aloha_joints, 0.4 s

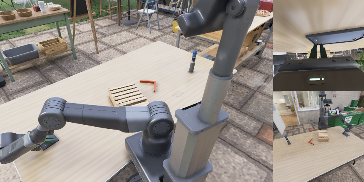R joints -70 86 36 -27 103 -29, 405 485 783, 19 -77 -61, 97 24 0, 10. Torso joints 473. Base. Camera -409 348 1645, 71 -36 -61, -45 -89 0
[-1.217, 1.505, 0.633, -0.473, 1.798, -0.504, 0.09, 0.473, 0.000, 0.000, 0.000]

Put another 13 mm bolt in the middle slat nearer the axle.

[-1.212, 1.516, 0.611, -0.478, 1.805, -0.513, 0.09, 0.473, 0.000, 0.000, 0.000]
